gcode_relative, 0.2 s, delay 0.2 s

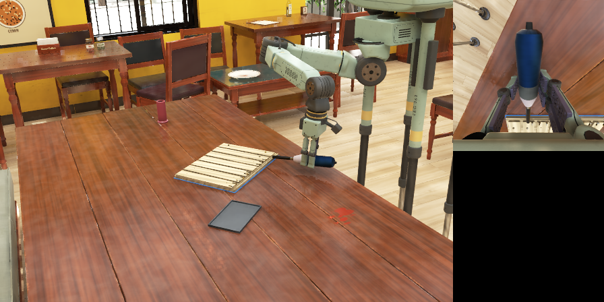R 594 176 45, 6 -8 -99, 82 57 0, 37. Base. Camera 1398 1373 690, -36 -85 -39, -91 41 -5

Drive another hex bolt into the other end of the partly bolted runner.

G91 G1 X0.0 Y0.0 Z0.0 A0.0 B0.0 C0.0 S19.8
